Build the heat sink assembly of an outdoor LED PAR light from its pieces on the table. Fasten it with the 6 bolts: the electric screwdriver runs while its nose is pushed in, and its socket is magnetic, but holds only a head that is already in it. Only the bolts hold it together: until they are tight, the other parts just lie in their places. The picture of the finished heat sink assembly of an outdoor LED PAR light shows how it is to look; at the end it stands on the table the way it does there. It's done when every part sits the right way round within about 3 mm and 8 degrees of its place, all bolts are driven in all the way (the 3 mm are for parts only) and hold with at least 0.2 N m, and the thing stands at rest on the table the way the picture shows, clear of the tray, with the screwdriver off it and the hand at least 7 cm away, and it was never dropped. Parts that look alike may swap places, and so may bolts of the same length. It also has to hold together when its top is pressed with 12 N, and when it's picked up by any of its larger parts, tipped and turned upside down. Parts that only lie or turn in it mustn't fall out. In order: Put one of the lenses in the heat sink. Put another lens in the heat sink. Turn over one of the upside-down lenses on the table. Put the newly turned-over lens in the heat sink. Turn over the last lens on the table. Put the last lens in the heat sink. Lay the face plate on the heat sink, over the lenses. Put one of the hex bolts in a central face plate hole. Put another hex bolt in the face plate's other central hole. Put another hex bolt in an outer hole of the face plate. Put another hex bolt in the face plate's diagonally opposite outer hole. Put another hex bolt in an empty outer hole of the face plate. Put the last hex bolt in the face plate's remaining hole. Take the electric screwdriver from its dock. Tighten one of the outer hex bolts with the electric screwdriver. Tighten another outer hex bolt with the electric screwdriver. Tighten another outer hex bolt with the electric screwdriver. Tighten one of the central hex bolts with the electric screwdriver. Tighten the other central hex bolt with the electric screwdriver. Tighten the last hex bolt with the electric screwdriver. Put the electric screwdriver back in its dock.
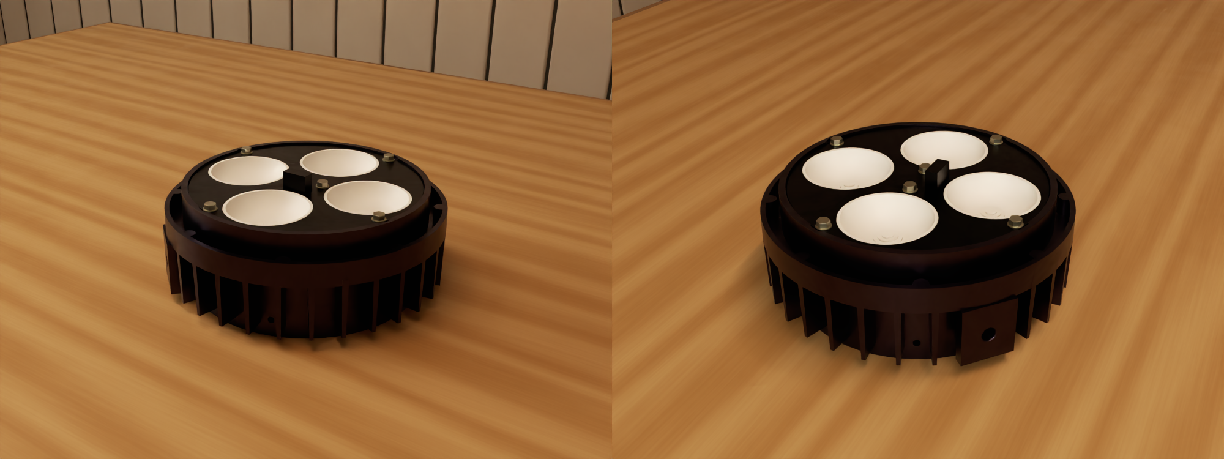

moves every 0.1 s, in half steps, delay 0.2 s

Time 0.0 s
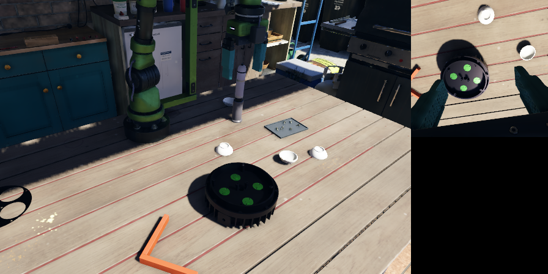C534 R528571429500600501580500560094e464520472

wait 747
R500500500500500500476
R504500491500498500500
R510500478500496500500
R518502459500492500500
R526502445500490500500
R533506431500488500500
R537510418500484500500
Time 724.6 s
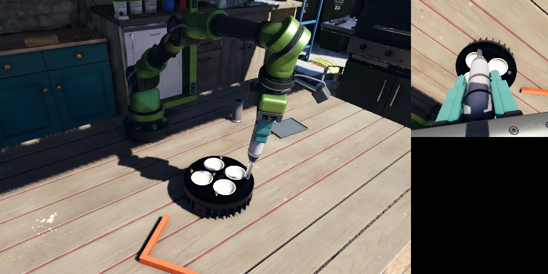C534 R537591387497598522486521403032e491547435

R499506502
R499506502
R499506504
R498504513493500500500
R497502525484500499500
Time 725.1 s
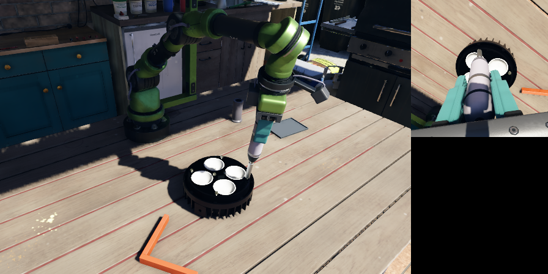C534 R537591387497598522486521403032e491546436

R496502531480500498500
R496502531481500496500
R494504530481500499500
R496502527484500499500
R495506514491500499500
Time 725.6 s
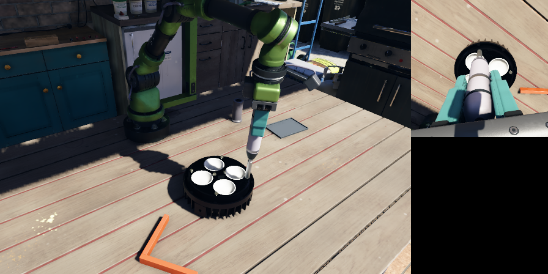C534 R536591395500600504486504401032e484532451

R498508503
R498510499
R499510497
R499510497
hold
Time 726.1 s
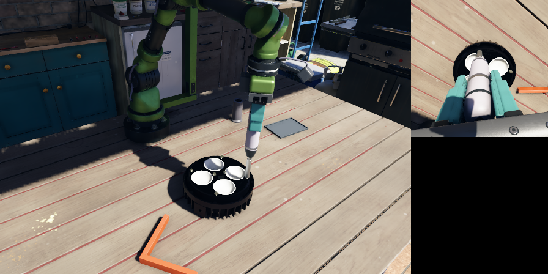C534 R535591396501600500486500401032e482530454

R500510500
hold
hold
R498510499
hold
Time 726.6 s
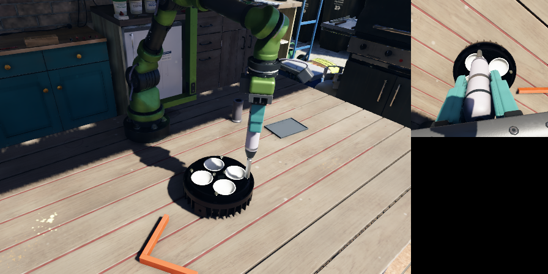C534 R535592396501600500486500401032e482530454

R498510499
hold
hold
R498510499
hold
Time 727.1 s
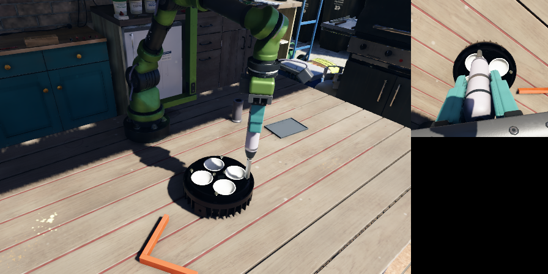C534 R535592396501600500486500401032e482530454

hold
hold
hold
R498510499
hold
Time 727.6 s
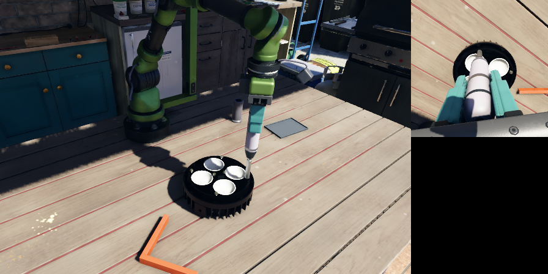C534 R535592396501600500486500401032e482530454

hold
hold
hold
hold
hold
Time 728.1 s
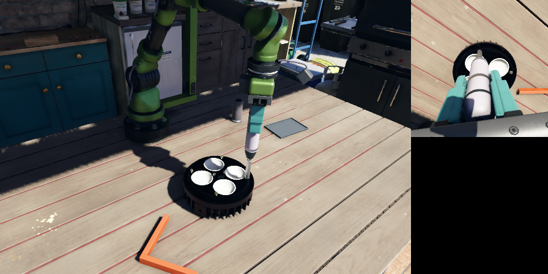C534 R535592396501600500486500401032e482530454

hold
hold
R500508500
hold
hold
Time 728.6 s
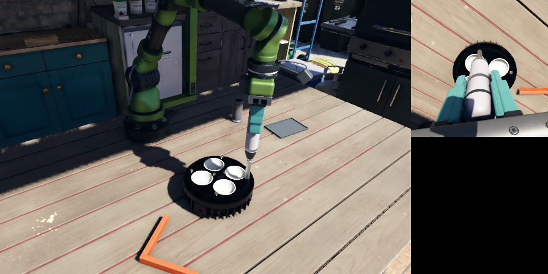C534 R535592396501600500486500401032e482530454

R498508499
hold
hold
hold
hold
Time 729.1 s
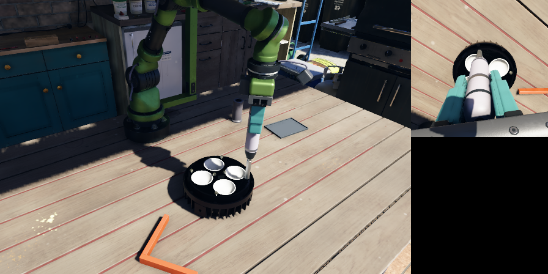C534 R535593396501600500486500401032e482530454

hold
hold
hold
hold
hold
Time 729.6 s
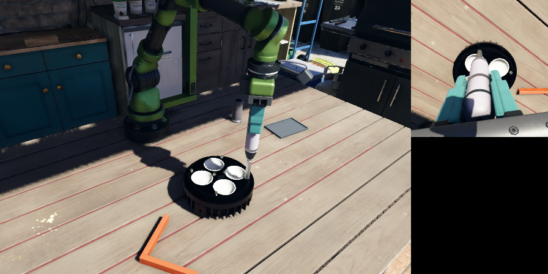C534 R535593396501600500486500401032e482530454

hold
hold
hold
hold
hold
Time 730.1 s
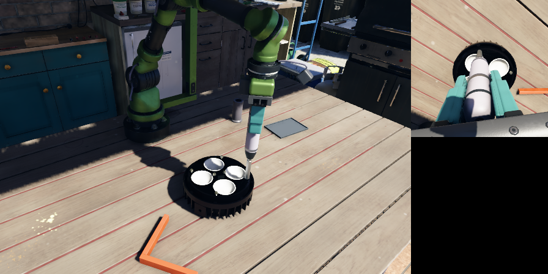C534 R535593396501600500486500401032e482530454

hold
hold
hold
hold
hold
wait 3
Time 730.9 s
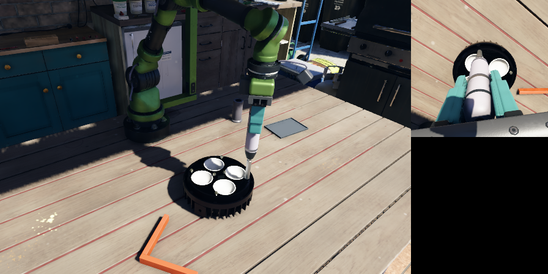C534 R535593396501600500486500401032e482530454

hold
hold
hold
hold
hold
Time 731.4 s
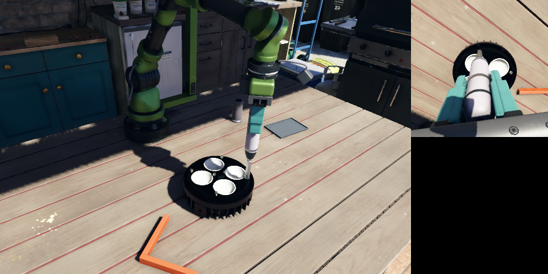C534 R535593396501600500486500401032e482530454

hold
hold
hold
hold
hold
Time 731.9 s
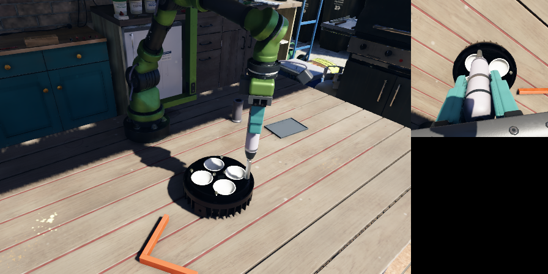C534 R535593396501600500486500401032e482530454

hold
hold
hold
hold
hold
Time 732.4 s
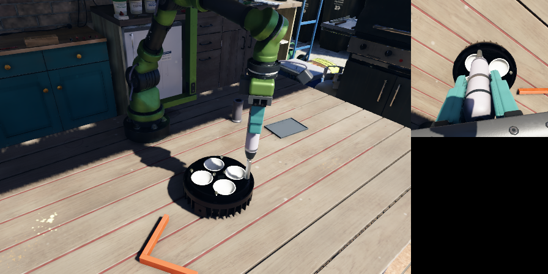C534 R535593396501600500486500401032e482530454

hold
hold
hold
hold
hold
hold
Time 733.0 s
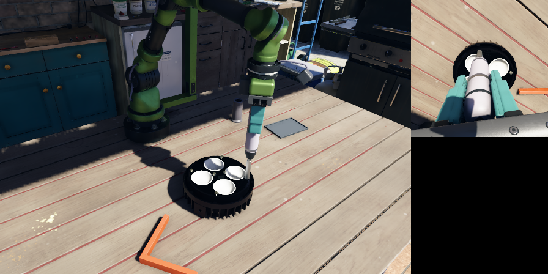C534 R535593396501600500486500401032e482530454

R498502499
R500490500
R492478497
R479468488
R460466473
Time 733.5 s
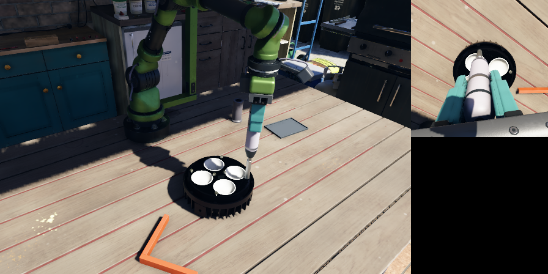C534 R535591396501600500486500401032e482530454

R444478462
R434490455
R435496457
R443500463
R453500470
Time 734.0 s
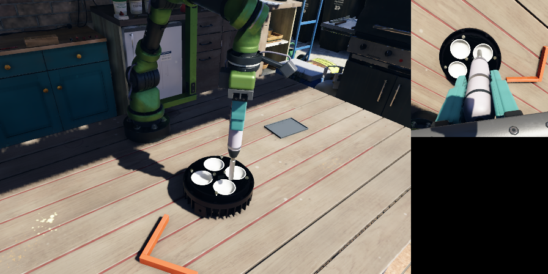C534 R518586385501600500486500401032e477529451

R464502478
R476504486
R487506491
R495502497
hold
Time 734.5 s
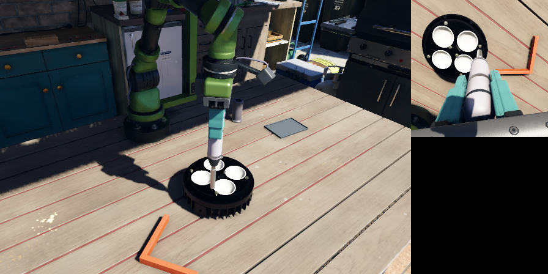C534 R511587381501600500486500401032e474529450

hold
R500498500
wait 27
R506498499
R512500496
R514502497
R513504499
R507504500
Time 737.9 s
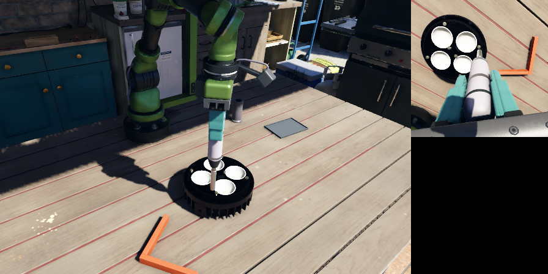C534 R513588380500600500486500401032e476529449

R503504499
R502502501
R502502501
R500502500
R500504500
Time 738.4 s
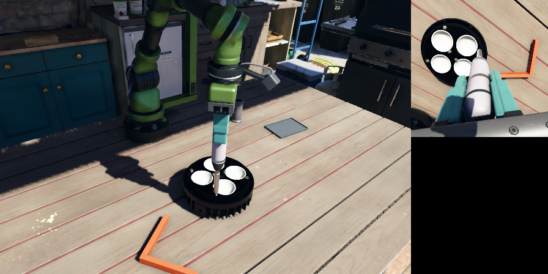C534 R514589380501600500486500401032e476530448

R498504499
R500504500
R500502500
R500502500
R500506500
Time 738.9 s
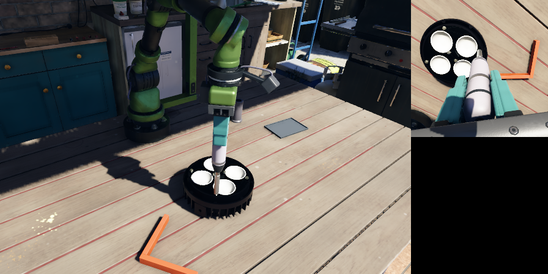C534 R514591380501600500486500401032e476530448

R498508499
R500510500
R500510500
R500510500
hold
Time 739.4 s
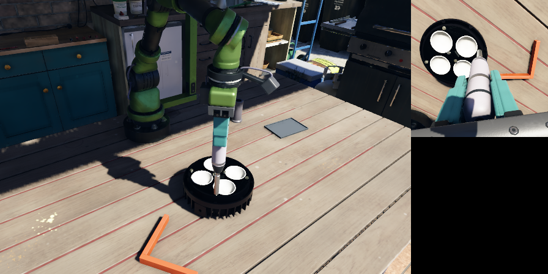C534 R514591380501600500486500401032e476530448

hold
R500508500
R500510500
hold
hold
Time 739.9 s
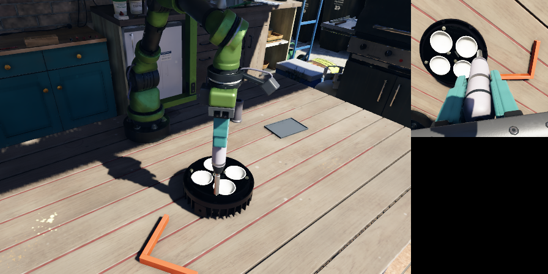C534 R514591380501600500486500401032e476530448

hold
hold
hold
hold
R500510500
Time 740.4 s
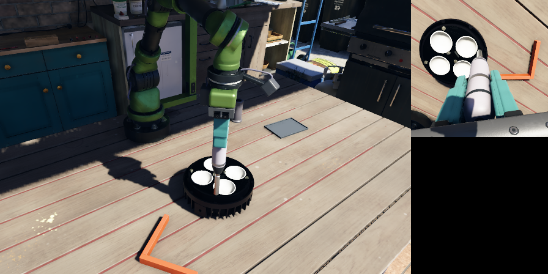C534 R514592380501600500486500401032e476530448

hold
hold
hold
hold
hold
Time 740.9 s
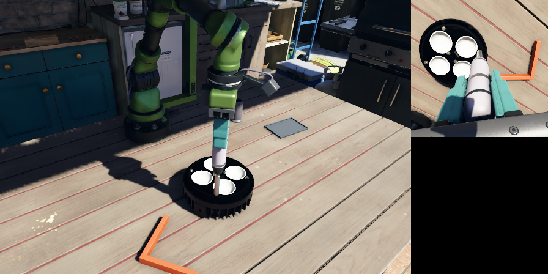C534 R514592380501600500486500401032e476530448

R499510502
hold
R498510499
hold
hold
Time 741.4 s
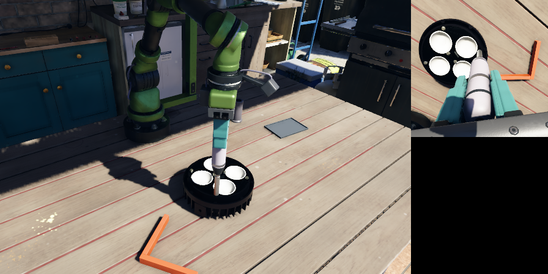C534 R514592380501600500486500401032e476530448

hold
hold
hold
hold
hold
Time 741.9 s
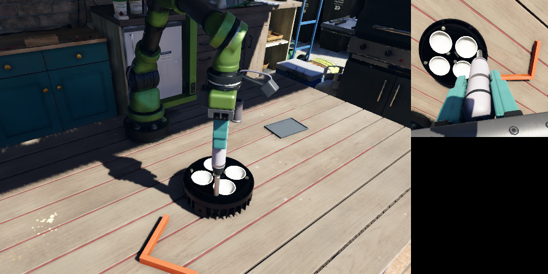C534 R514592380501600500486500401032e476530448

hold
hold
hold
hold
R500504500
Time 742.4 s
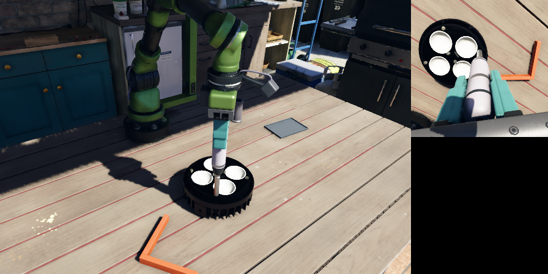C534 R514592380501600500486500401032e476530448

R500492500
R497480505
R484468516
R471464531
R456478547
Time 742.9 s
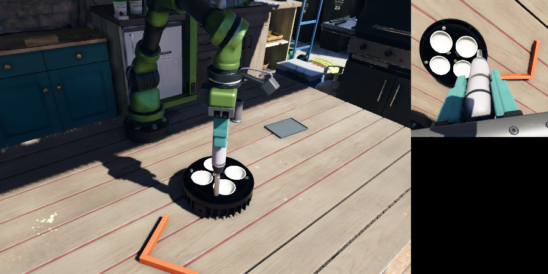C534 R513590381501600500486500401032e475529450

R444492556
R446496558
R452498552
R458500544
R466502535
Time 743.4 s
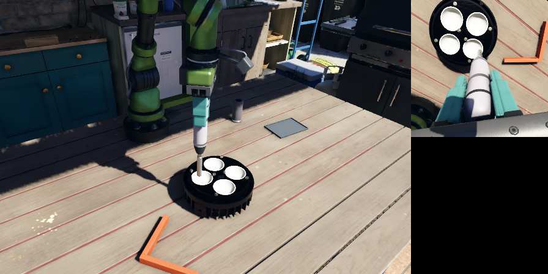C534 R501586394501600500486500401032e463521465

R479504524
R488506514
hold
hold
R500498500
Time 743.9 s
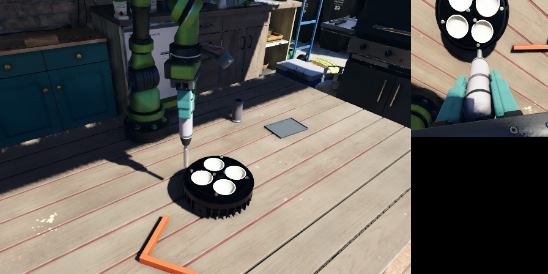C534 R494588401500600500486500401032e459520470

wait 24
R506498499
R514500497
R517502497
R514504497
R508504498
R504504501
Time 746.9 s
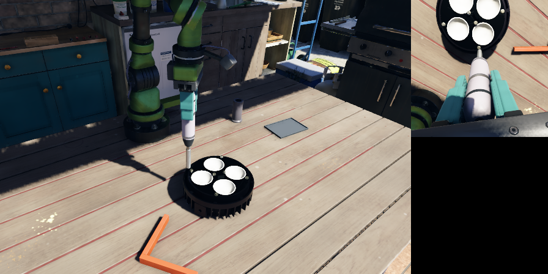C534 R496588401500600500486500401032e460520469

R502504501
R500504500
R500504500
R500504500
R500506500
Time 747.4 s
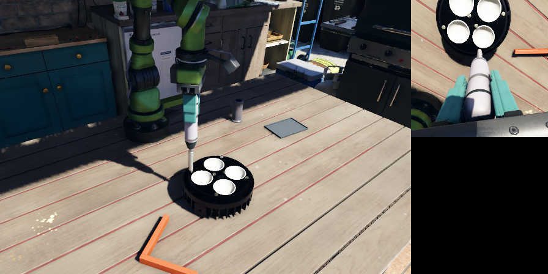C534 R497590401501600500486500401032e460520469

hold
R501508498
hold
R500508500
R500510500
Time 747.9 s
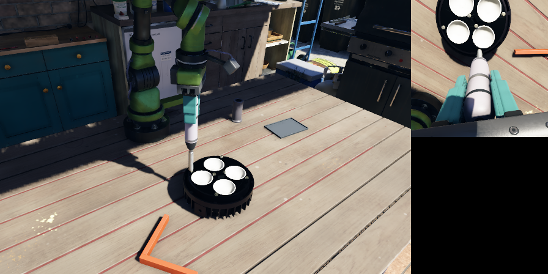C534 R497590401500600500486500401032e461520468

R503512499
R501512498
R500512500
hold
R498508499
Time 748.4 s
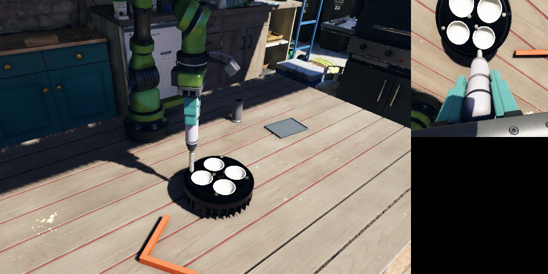C534 R498591401500600501486501401032e461520468

hold
hold
R499508502
hold
R500508500
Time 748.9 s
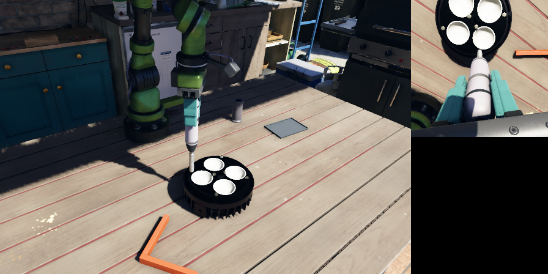C534 R498592401501600501486501401032e461520468

hold
R498508499
hold
hold
R500508500
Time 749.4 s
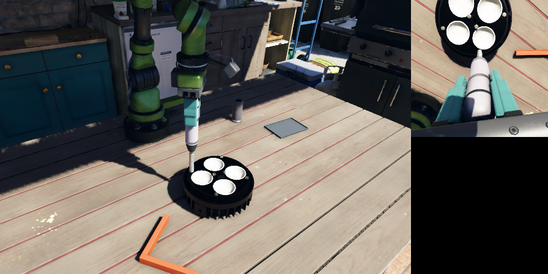C534 R498592401501600500486501401032e461520468

hold
hold
R500508500
hold
R500510500
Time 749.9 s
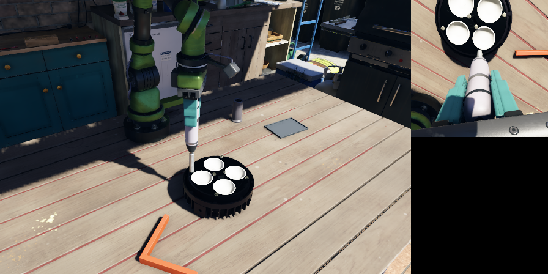C534 R498592401501600500486500401032e461520468

hold
R497508501
hold
R498508499
hold
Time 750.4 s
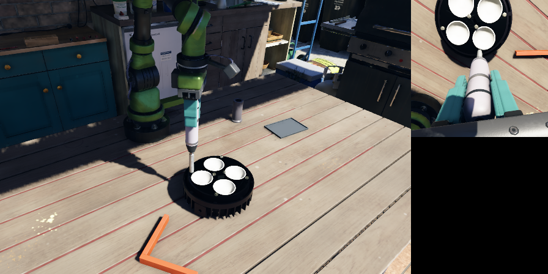C534 R498592401501600500486500401032e461520468

hold
hold
hold
hold
hold
